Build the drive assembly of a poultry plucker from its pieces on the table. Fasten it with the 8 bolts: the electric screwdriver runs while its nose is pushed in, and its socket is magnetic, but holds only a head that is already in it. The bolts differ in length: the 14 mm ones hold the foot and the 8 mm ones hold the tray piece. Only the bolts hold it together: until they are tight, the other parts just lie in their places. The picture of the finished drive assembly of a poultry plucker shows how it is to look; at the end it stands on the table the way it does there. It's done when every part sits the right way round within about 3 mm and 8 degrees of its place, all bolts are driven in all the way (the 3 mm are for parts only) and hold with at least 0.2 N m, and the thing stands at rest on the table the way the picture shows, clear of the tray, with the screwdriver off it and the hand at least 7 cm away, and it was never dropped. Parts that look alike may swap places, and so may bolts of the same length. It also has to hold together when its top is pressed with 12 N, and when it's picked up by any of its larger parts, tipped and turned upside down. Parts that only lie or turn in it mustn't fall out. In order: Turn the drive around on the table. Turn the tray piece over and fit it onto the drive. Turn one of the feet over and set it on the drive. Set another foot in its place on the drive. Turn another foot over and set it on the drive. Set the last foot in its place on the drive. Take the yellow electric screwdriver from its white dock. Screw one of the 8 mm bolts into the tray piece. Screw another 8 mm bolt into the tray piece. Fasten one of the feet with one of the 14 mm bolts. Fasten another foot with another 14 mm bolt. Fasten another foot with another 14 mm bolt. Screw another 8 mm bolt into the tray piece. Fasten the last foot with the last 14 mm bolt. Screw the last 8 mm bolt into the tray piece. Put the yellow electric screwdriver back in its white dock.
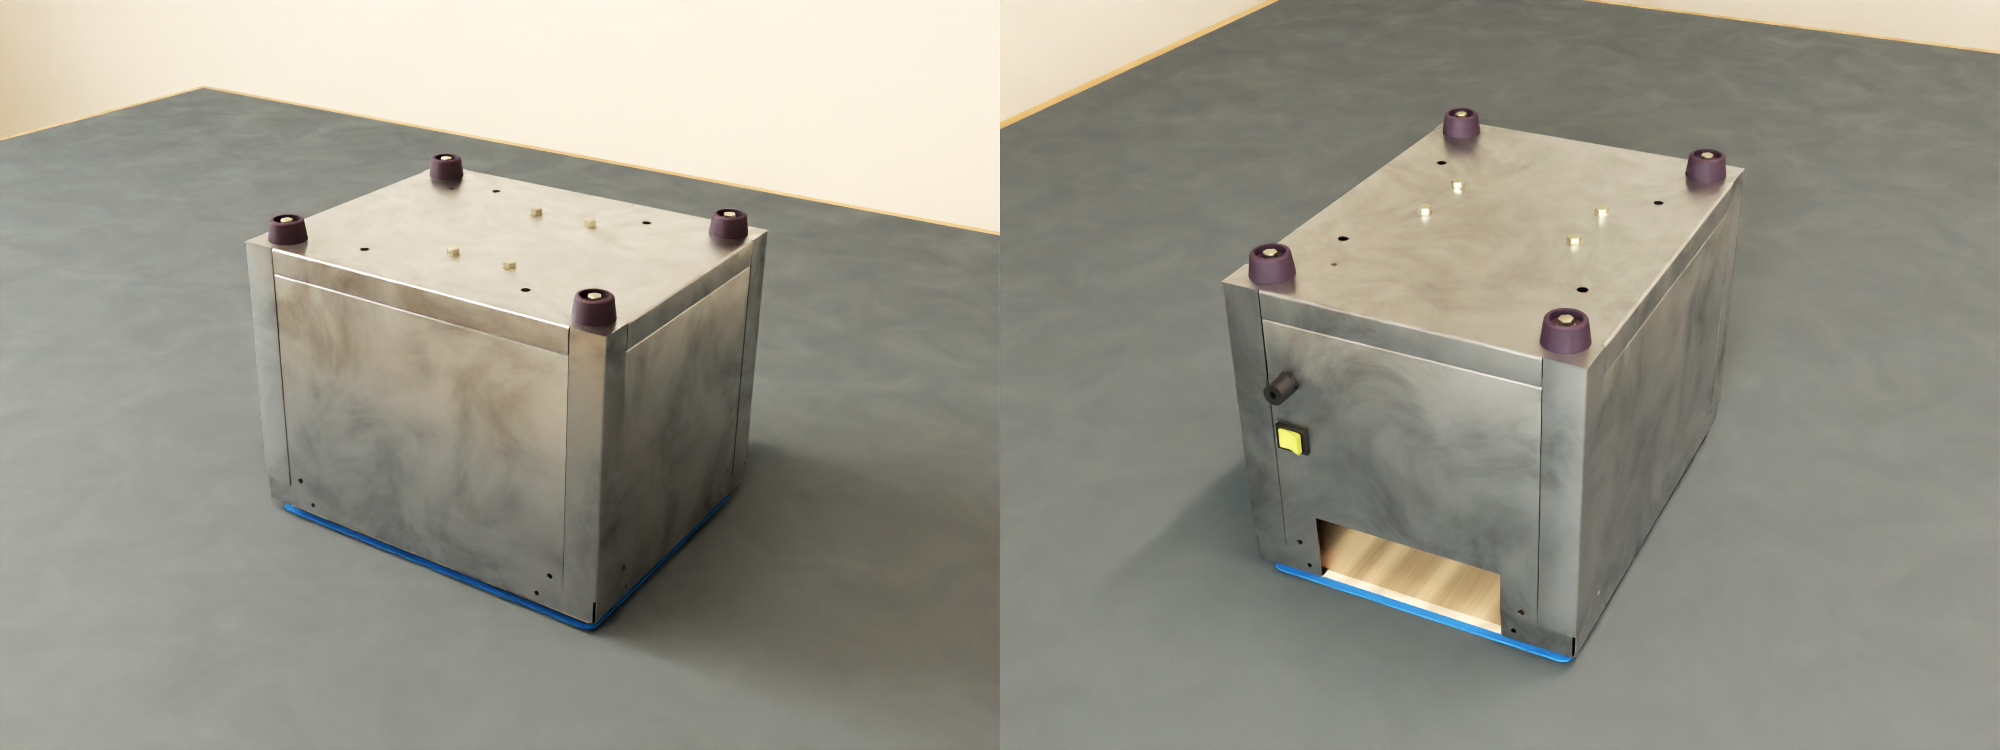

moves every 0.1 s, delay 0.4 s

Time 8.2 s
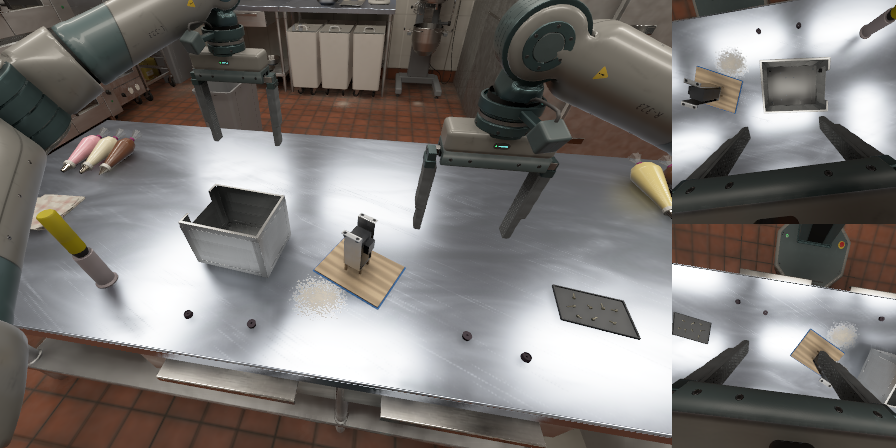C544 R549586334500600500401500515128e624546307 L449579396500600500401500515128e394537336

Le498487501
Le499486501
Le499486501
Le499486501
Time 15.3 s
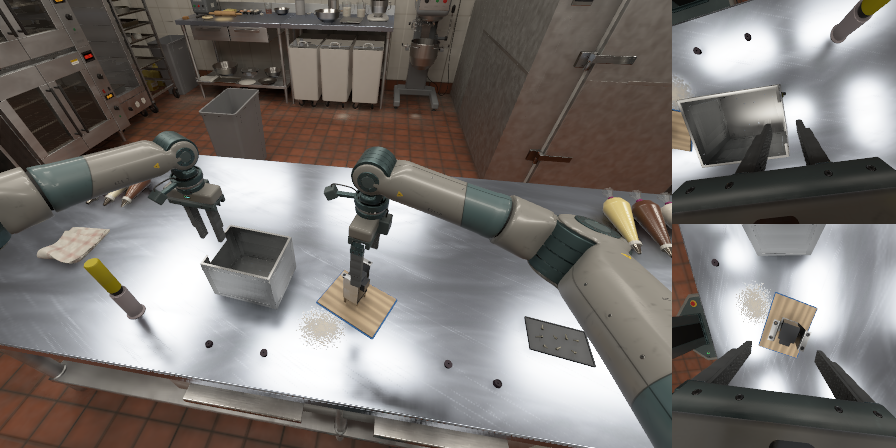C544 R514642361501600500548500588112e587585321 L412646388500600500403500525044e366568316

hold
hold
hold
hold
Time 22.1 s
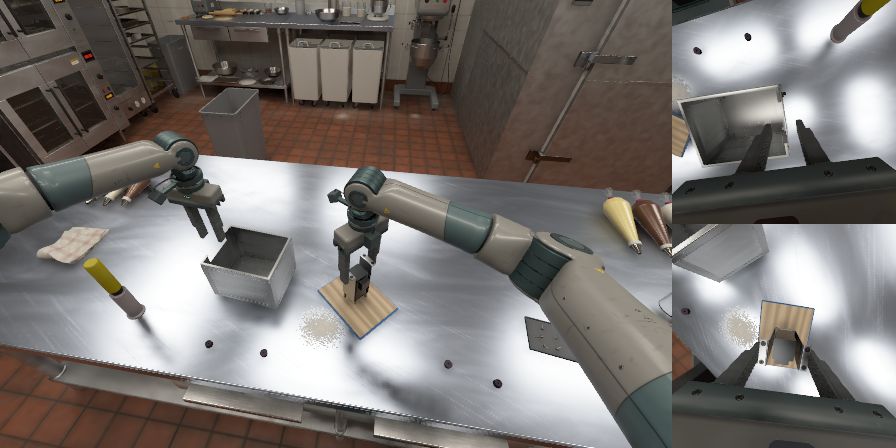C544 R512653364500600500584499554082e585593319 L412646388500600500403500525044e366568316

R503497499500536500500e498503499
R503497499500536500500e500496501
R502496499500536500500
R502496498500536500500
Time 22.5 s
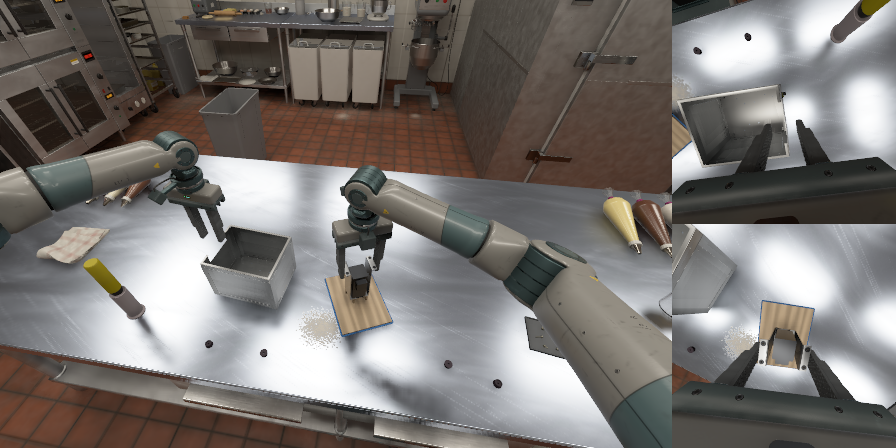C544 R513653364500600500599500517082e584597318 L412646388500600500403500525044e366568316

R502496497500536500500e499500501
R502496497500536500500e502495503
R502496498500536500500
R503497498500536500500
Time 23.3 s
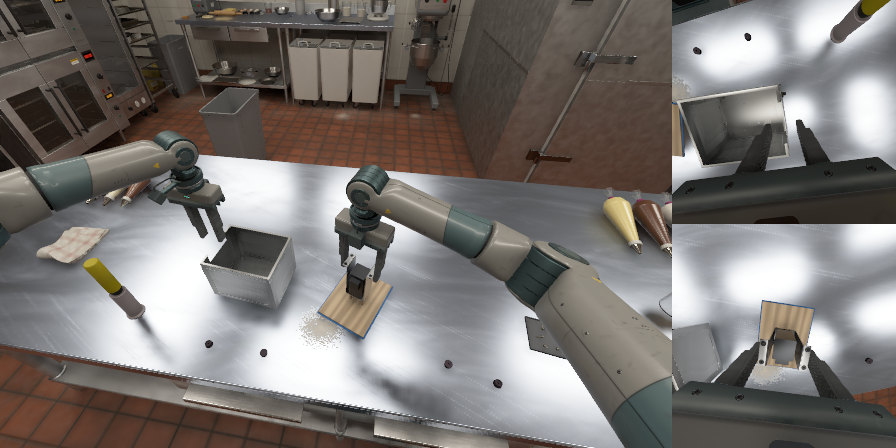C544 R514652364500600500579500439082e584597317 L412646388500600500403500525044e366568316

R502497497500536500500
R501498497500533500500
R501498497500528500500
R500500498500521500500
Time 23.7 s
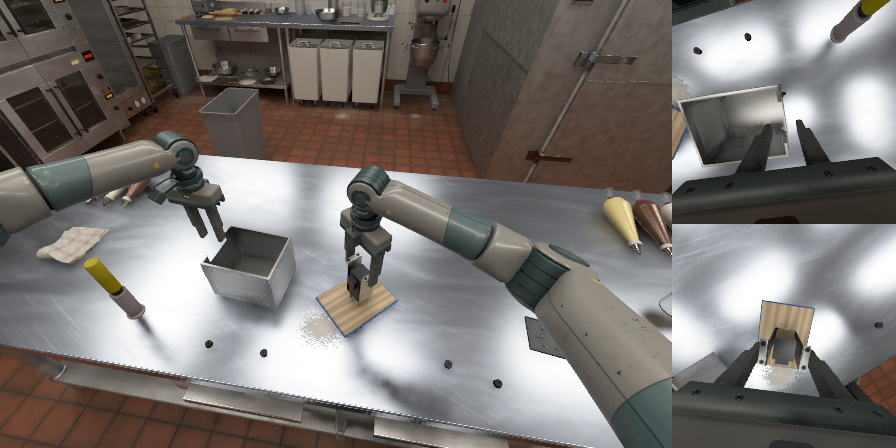C544 R514653364500600500549500413082e585597317 L412646388500600500403500525044e366568316

R501502498500514500500
R501503498
R502502499
R501501499500501500500
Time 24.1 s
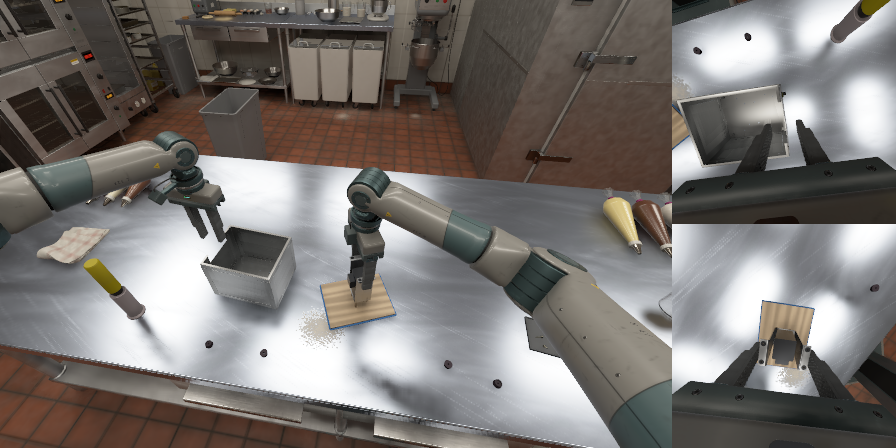C544 R514654363500600500517500401082e584600316 L412646388500600500403500525044e366568316

R501501499
hold
hold
hold
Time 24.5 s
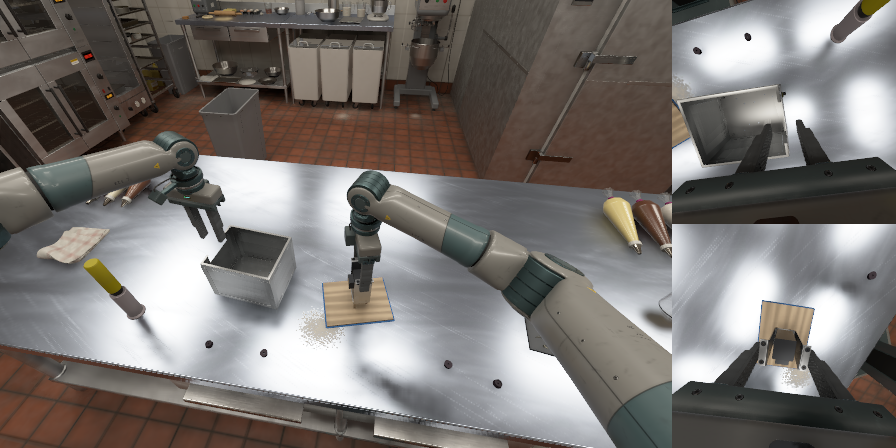C544 R515655363500600500511500401082e584601315 L412646388500600500403500525044e366568316

hold
hold
hold
hold
hold
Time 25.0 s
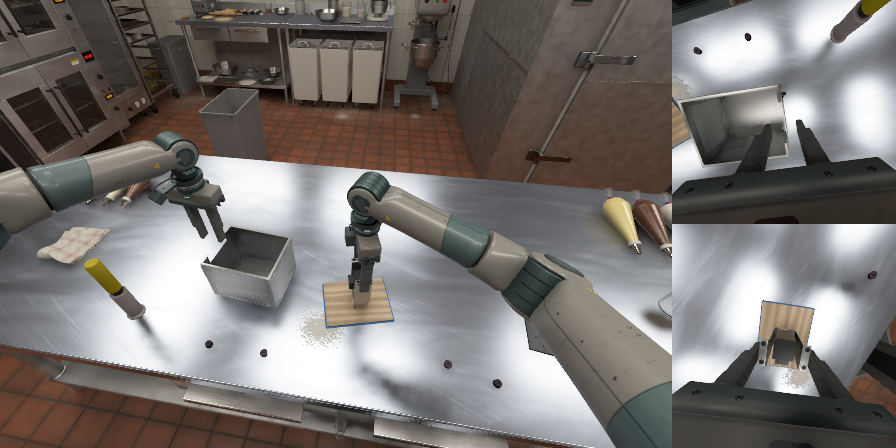C544 R515656363500600500511499401082e584601316 L412646388500600500403500525044e366568316

R501499499500500500522
R501501499
hold
hold
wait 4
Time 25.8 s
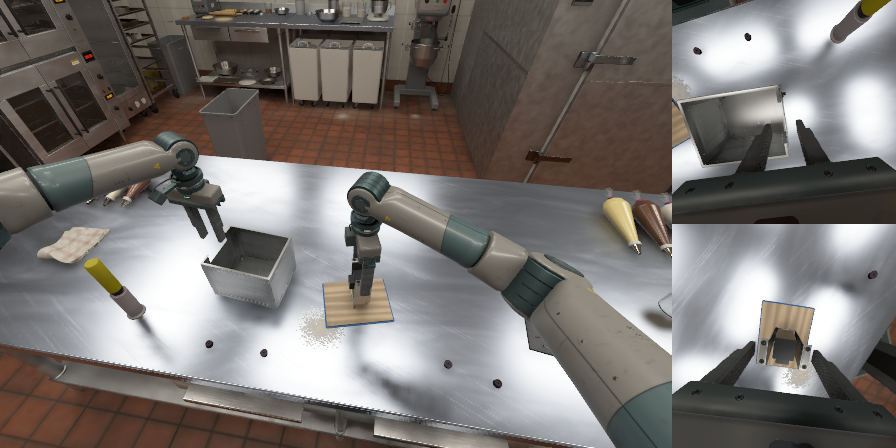C544 R515656363500600499511499401104e584601316 L412646388500600500403500525044e366568316

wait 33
R500496499
R500491499
R500483499
R501476499501500500503
R503471499500496500500e505478509
R506471500500492500493e509470511
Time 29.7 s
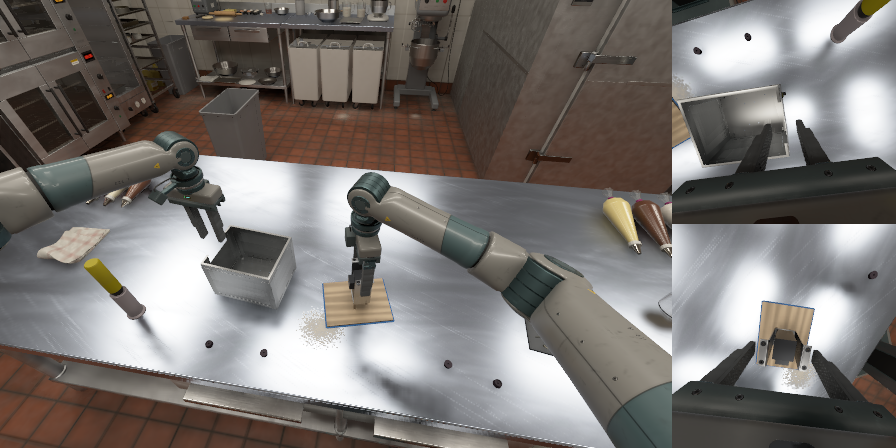C544 R515656363500600499511499401104e584601316 L412646388500600500403500525044e366568316

R509475500500484500500e512467511
R511482501500477499491e514465509
R514488501499471499500
R516492501499468500497
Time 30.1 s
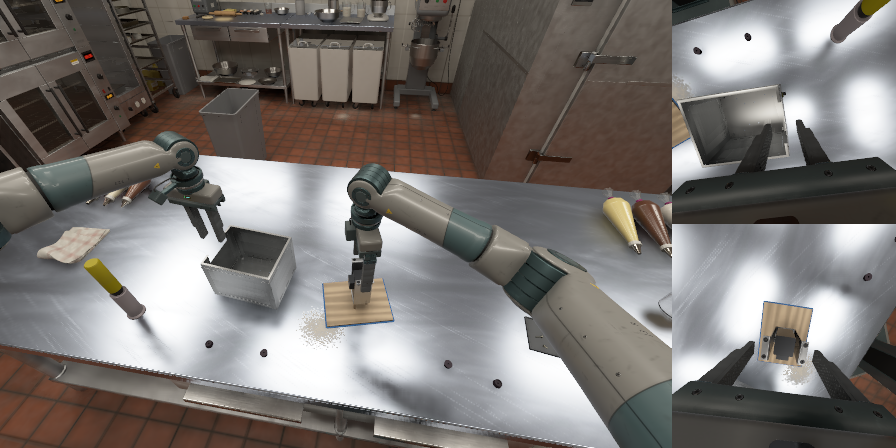C544 R515649363500600500513500401107e586595318 L412646388500600500403500525044e366568316

R517494501499466500500
R518494502500465500496
R518494502500465500500
R518495502499465499497
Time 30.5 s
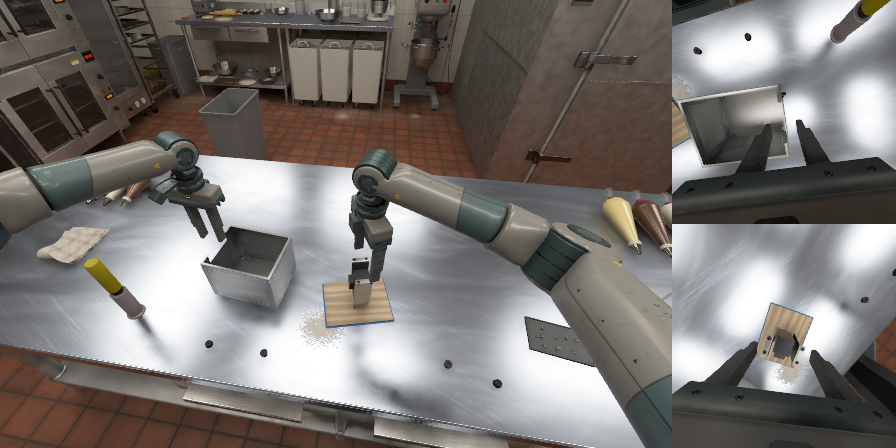C544 R518643364501600500537499407094e590586320 L412646388500600500403500525044e366568316

R518495502499465499500
R517494502499464500496
R517494501499464500500
R518495501500464500497
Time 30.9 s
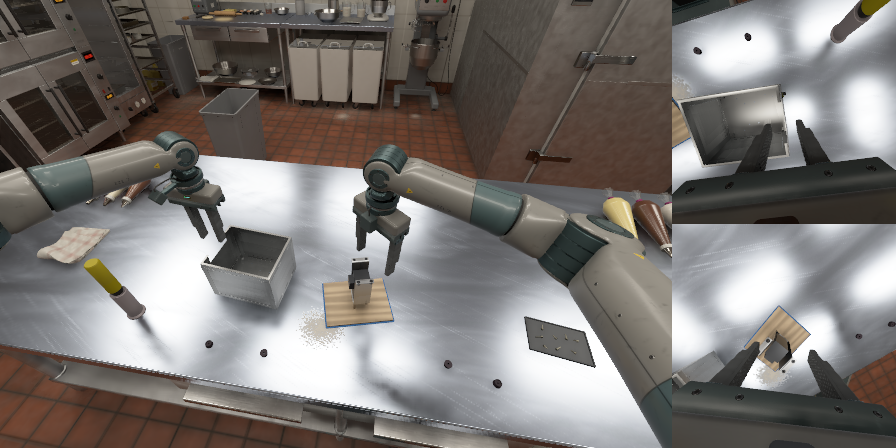C544 R524642365502600500570499429087e595582320 L412646388500600500403500525044e366568316

R518495501500465500500
R518495501499465500497
R518495501499465500500
R518495502499465500496
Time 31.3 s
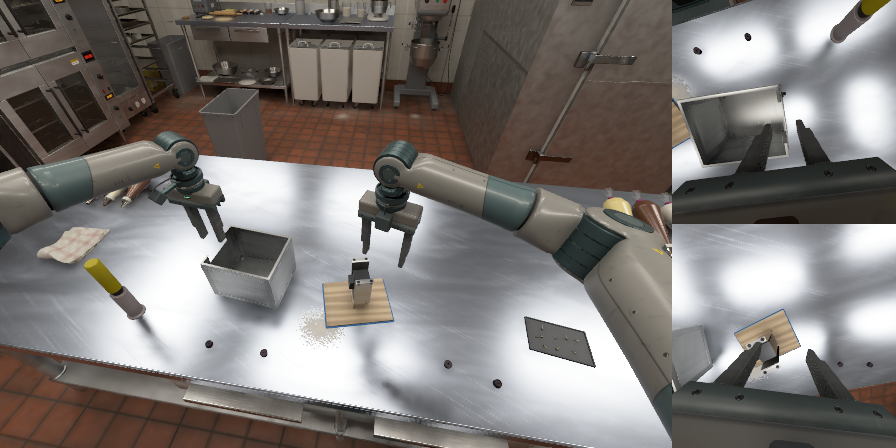C544 R529640366503600499592497462080e599579319 L412646388500600500403500525044e366568316

R517494502499465500500
R517494501499464500497
R518495501499464500500
R518495502499465500497
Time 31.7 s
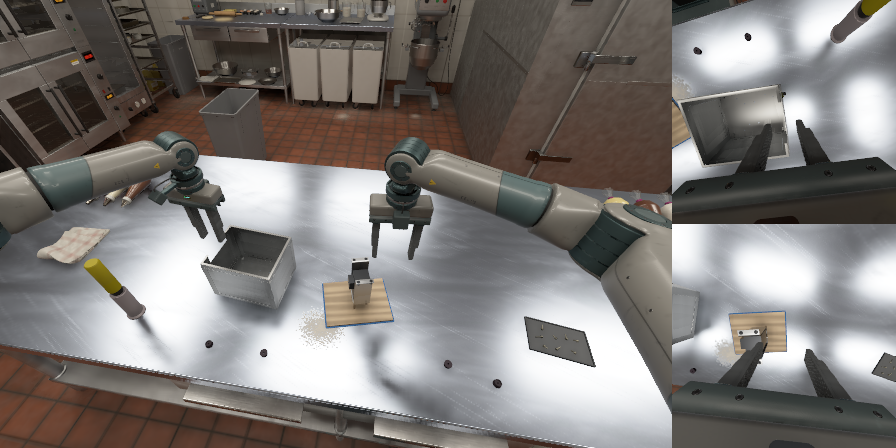C544 R534639367503600499600497501073e603576318 L412646388500600500403500525044e365568316

R518494502499465500500
R518494502499465500496
R518494501499465500500
R518495501499465500497
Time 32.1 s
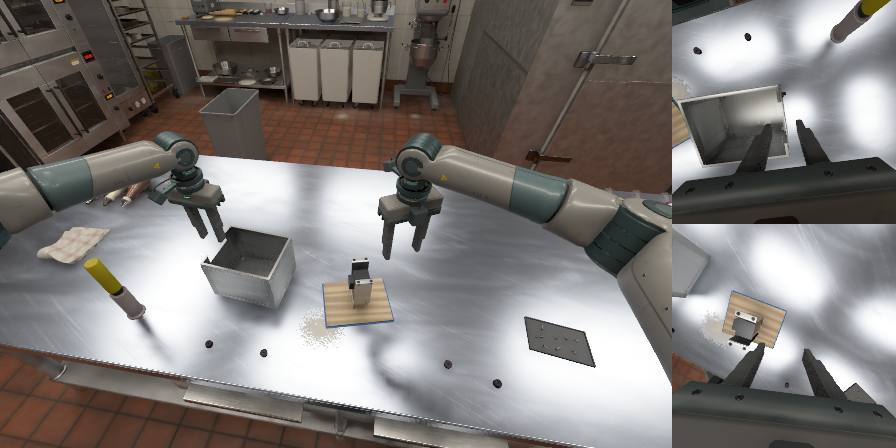C544 R540638368503600499592497540067e607573317 L412646388500600500403500525044e365568316

R518495502499464501500
R517494502499464501496
R517494502499464501500
R517494502499465500500
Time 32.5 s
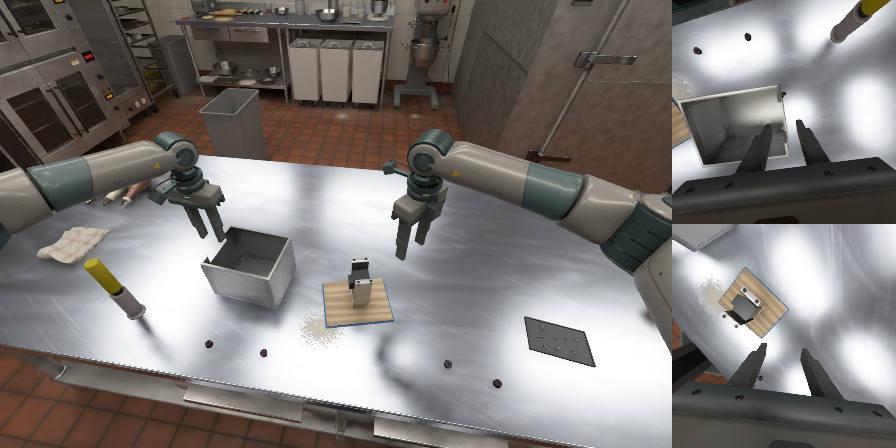C544 R545636369503600499569498572060e610570315 L412646388500600500403500525044e365568316

R518495502499465500500
R518495502499465500495
R518495502499465501500
R518495502499465501500
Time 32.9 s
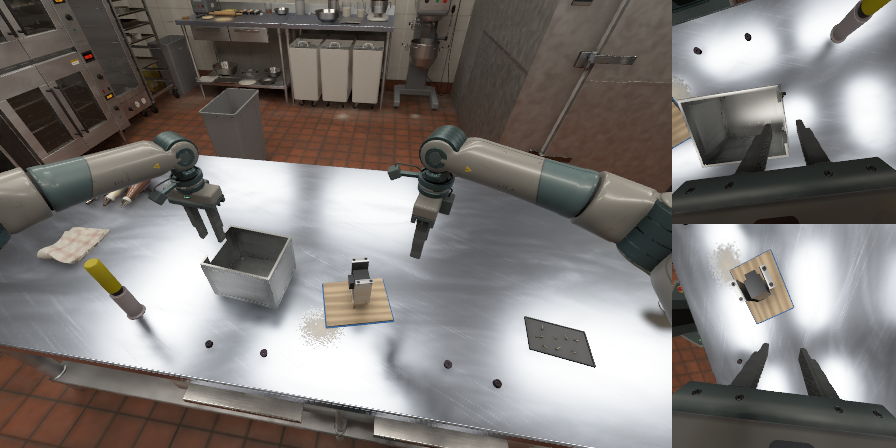C544 R550634370503600499535500594056e614568314 L412646388500600500403500525044e365568316

R518495502499465501500
R518495502500464501496
R518495501500464501500
R518496501500465501500
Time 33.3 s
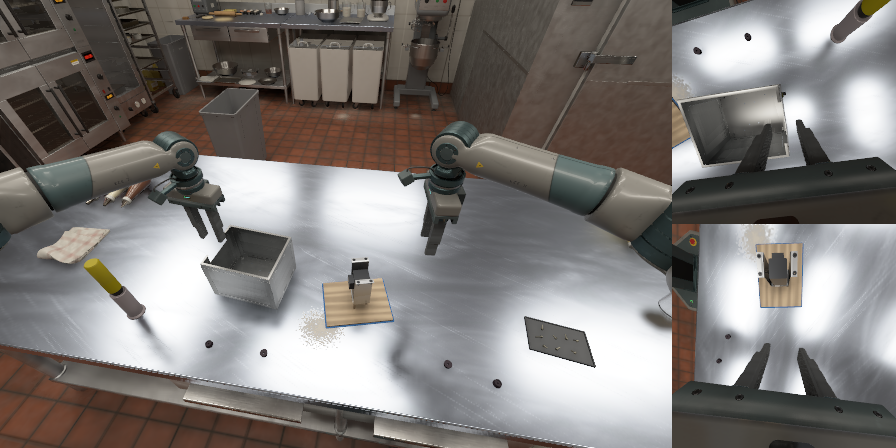C544 R556633371503600499496501600051e617566312 L412646388500600500403500525044e365568316

R518496501499465500500
R518496501500465500500
R518495502500464500500
R518495502500464501500
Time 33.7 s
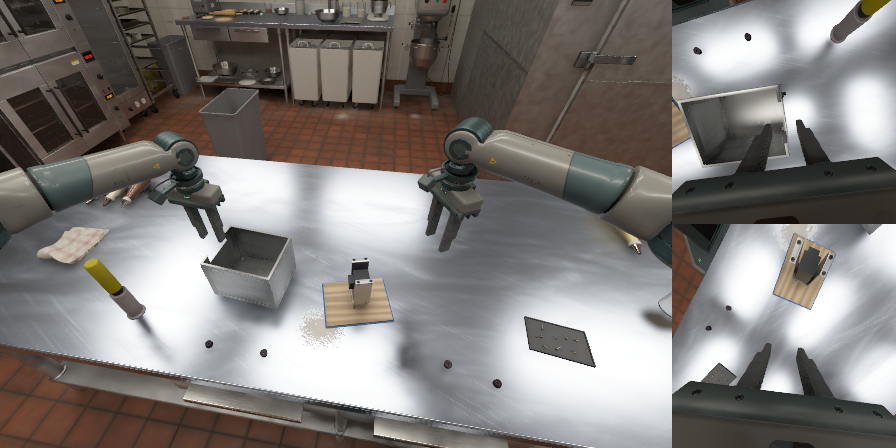C544 R562632372502600500457501590047e620565310 L412646388500600500403500525044e365568316

R518495502500464501500
R518495502500465501500
R517495502500468501500
R515495501500471501500
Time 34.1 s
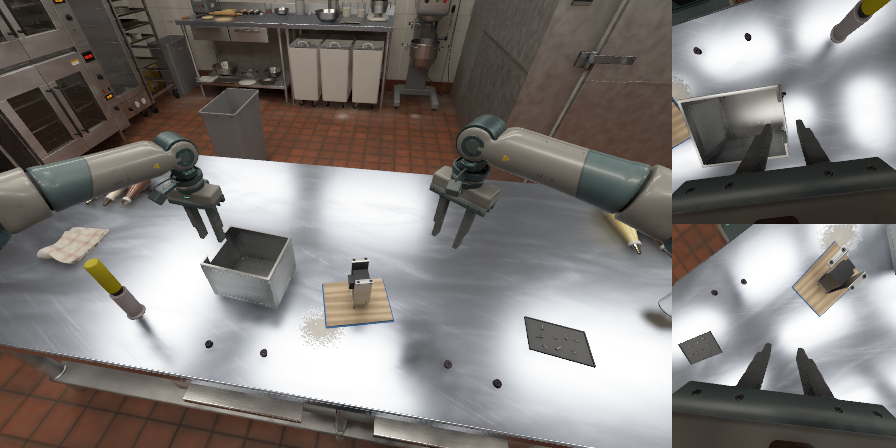C544 R567631372502600500426501567047e623563308 L412646388500600500403500525044e365568316

R511496500500477500500
R508497500500483500500
R505498499
hold
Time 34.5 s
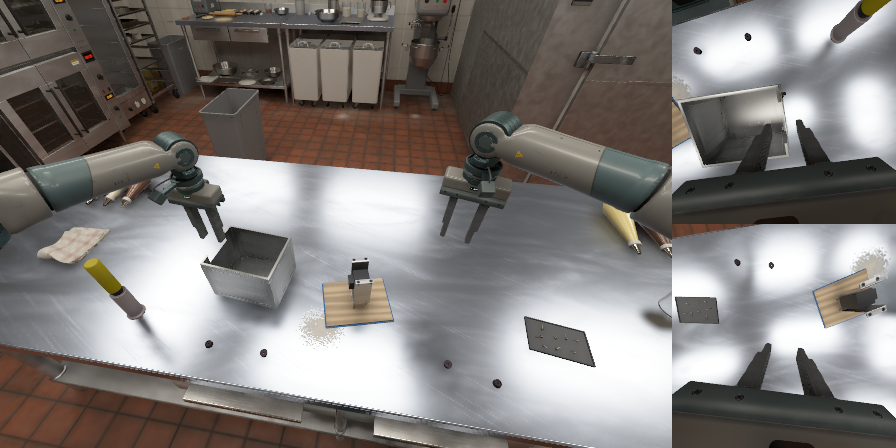C544 R573629374500600500406500534047e625562306 L412646388500600500403500525044e365568316

hold
hold
R501499499
hold
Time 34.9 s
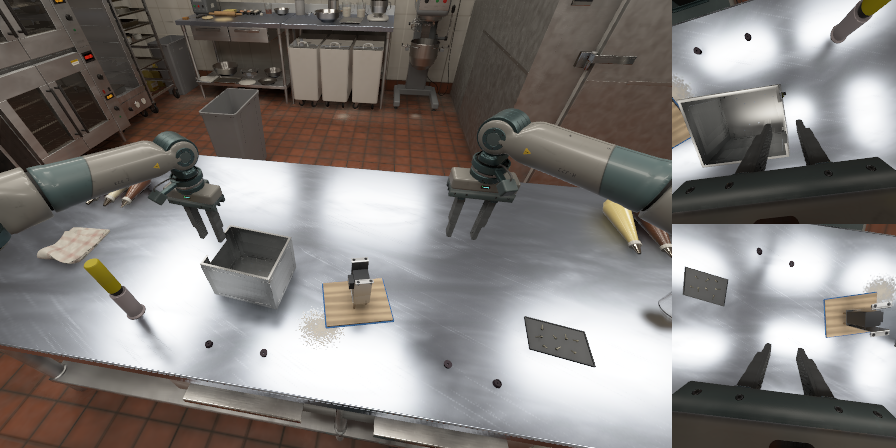C544 R575629374500600500401500516047e626562306 L412646388500600500403500525044e365568316

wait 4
L500500499
L500503499
L500508500
L501515500
L501524500499500500500
L501533499
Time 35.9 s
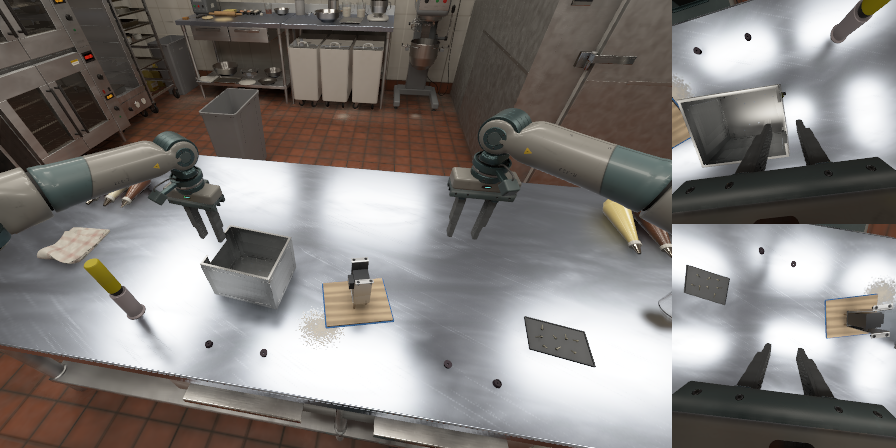C544 R575629374500600500401500516047e626562306 L412647388500600500403500525044e365568316

L501540500
L501544498
L500544499501500500492
L500543498
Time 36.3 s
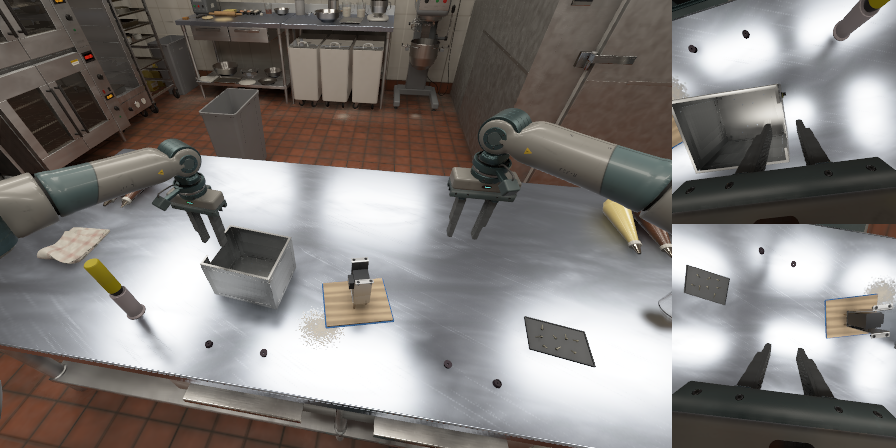C544 R575629374500600500401500516047e626562306 L412654388500600500403500525044e367571317

L501539499501500500487
L501533499
L501525499500500500493
L501515499
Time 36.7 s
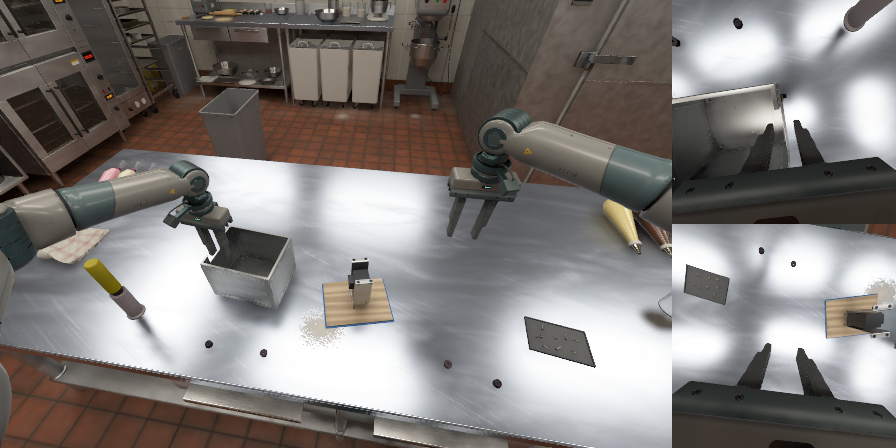C544 R575629374500600500401500516047e626562306 L412668388500600499403500525036e369578318

L501508499
hold
hold
hold
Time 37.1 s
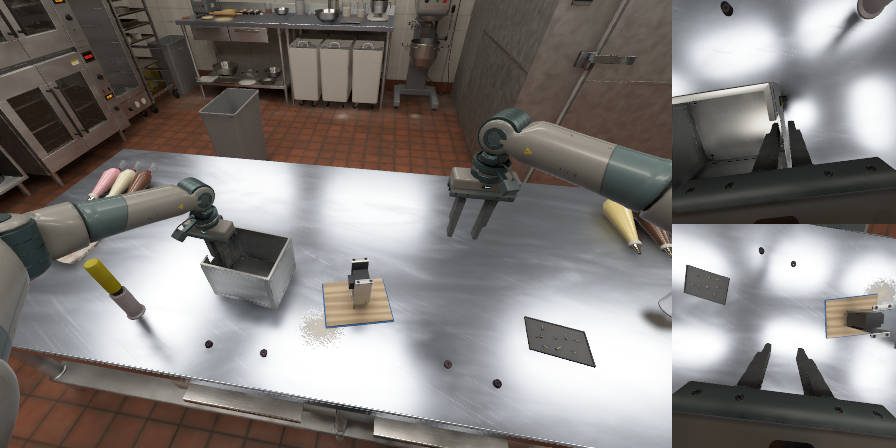C544 R575629374500600500401500516047e626562306 L412678388500600499403501525016e372582318

hold
hold
hold
L500499499500500500484
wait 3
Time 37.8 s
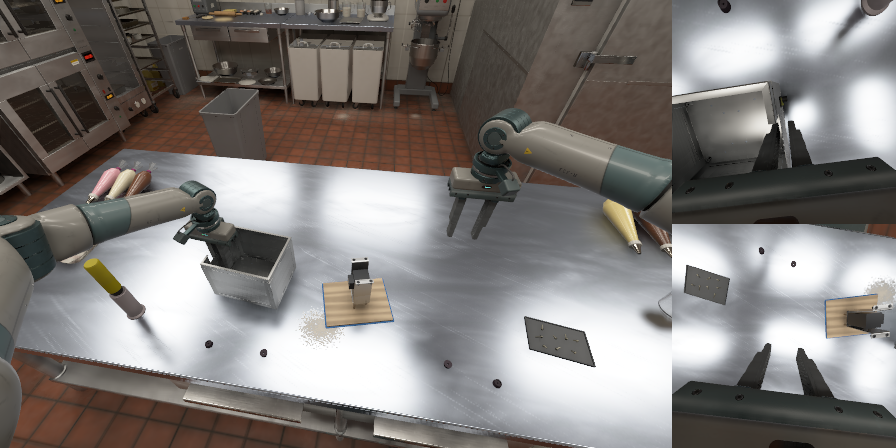C544 R575629374500600500401500516047e626562306 L412679388500600499403500525016e372583318

hold
hold
hold
hold
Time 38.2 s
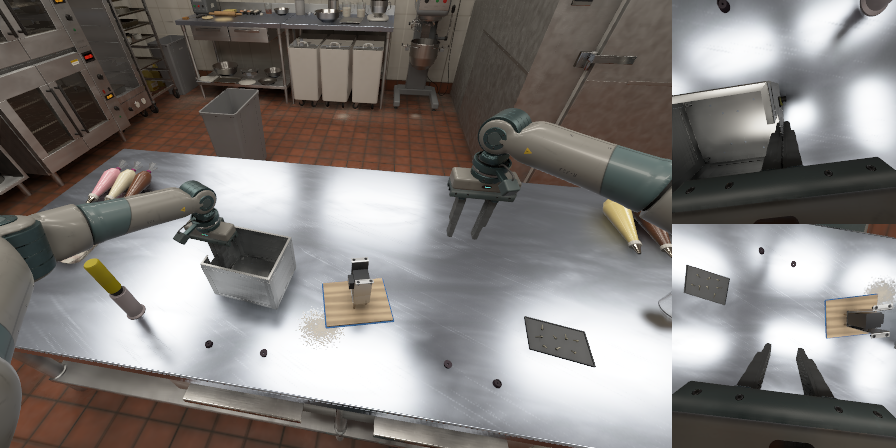C544 R575629374500600500401500516047e626562306 L412679388500600499403500525000e372583319

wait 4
L501497498
L501495499
L501490497500499500500
L500483495500497501500
L500476491500492502500
L500470486500487503500e492485498
L500469480500481505500
L500469476500477507500
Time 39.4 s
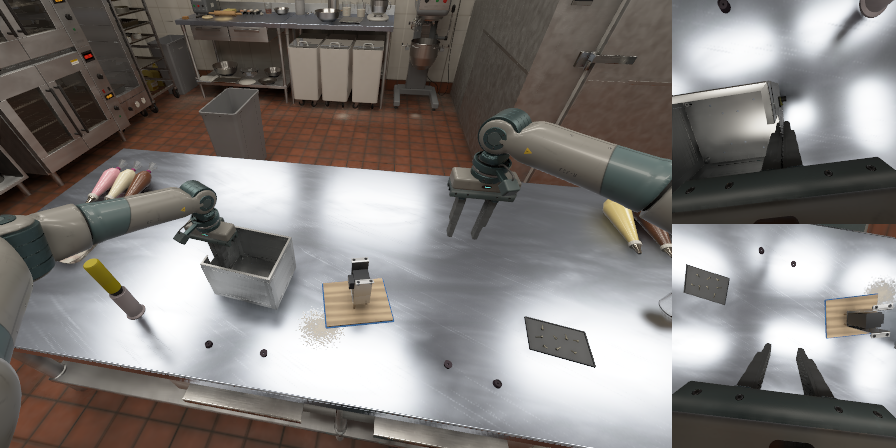C544 R575629374500600500401500516047e626562305 L412678388498600500403498524000e372582318

L502472472499474509500
L505473471499473509500
L508475469498472509500
L509476469497472509500
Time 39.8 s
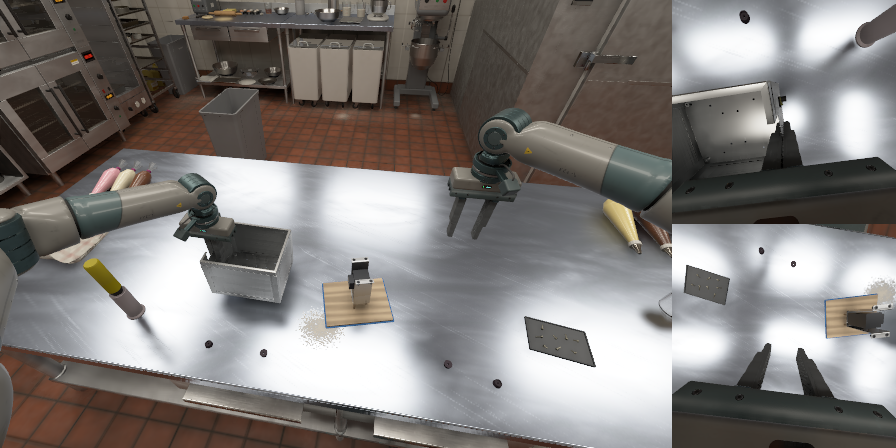C544 R576628374500600500401500516047e626562305 L411669383491600500401491505000e368577317

L511478469496472509500
L514479470495473509500
L516480472495473508500
L518480473494473508500
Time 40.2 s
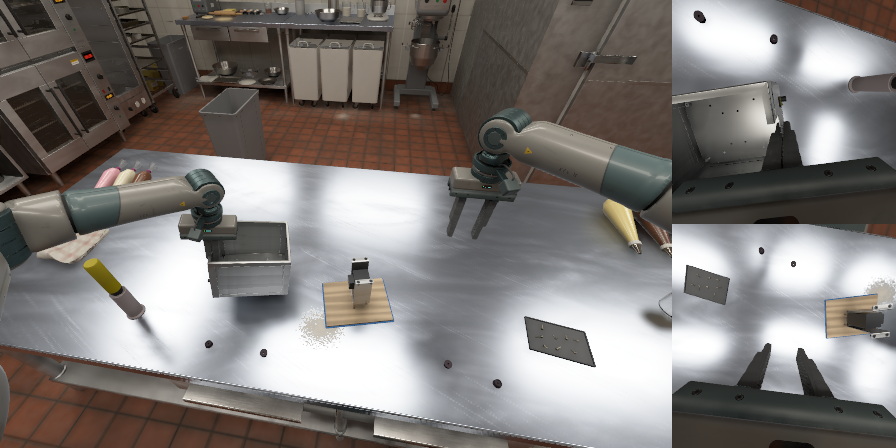C544 R575628374500600500401500516047e626562305 L413662373479598494406478474000e369575318

L520480474494472507500
L521480475493472507500e519493516
L523480477492472506500e520484518
L524481480492473506500e521480519
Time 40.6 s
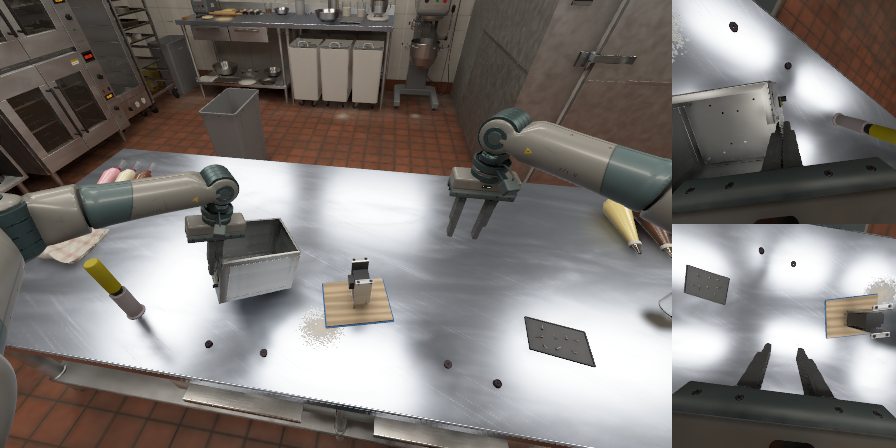C544 R575629374500600500401500516047e626562305 L417656364471594480422465449000e373575322

L526481482492473505500e521481518
L527481485492472505500e520483516
L528481487491472504500
L529482489491472503500
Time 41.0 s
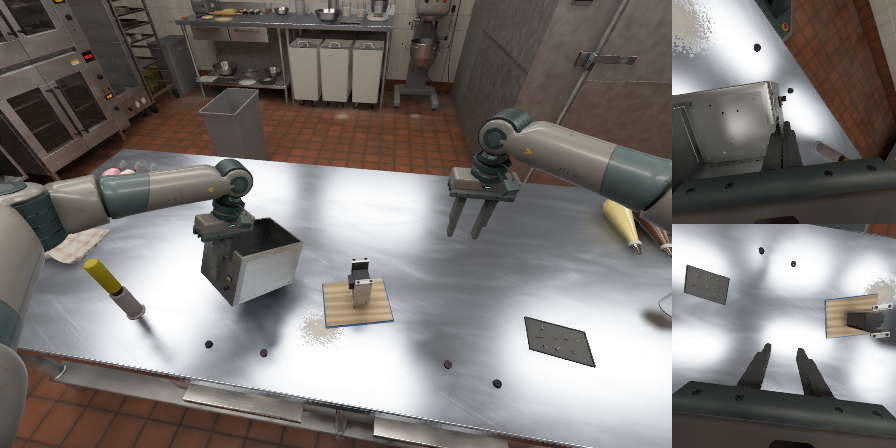C544 R575629374500600500401500516047e626562305 L424651357472588462445453431000e380571328

L529483491491472502500
L530484493491472501500
L529485496490472501500e510504505
L528485498490472500500
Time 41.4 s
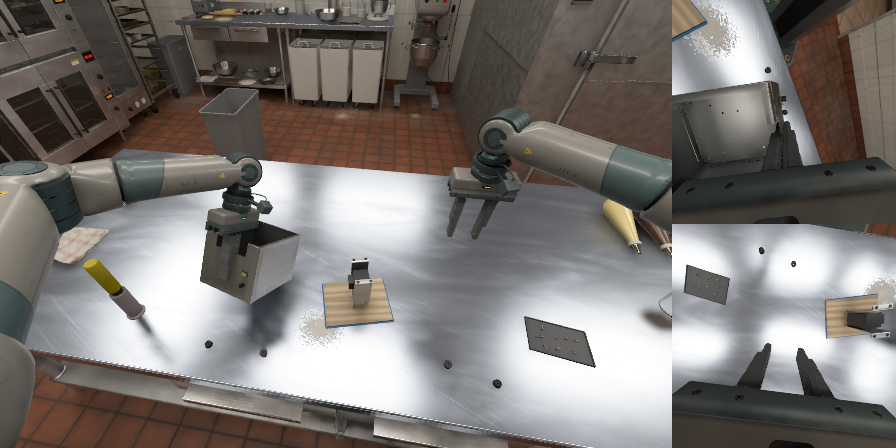C544 R575629374500600500401500516047e626562305 L432645353481581445472441424000e386567332

L527485501490473500500
L527485503490472499500
L525486504491472498500
L524487506491472497500
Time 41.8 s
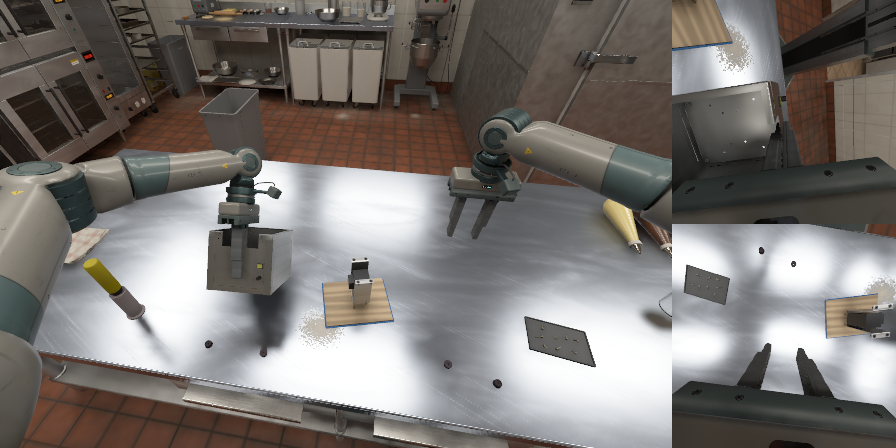C544 R575628374500600500401500516047e626561305 L442641351500573431498431427000e389569334

L522488507491472496500
L522488509491472495500
L520489510491472495500
L517490512491472494500
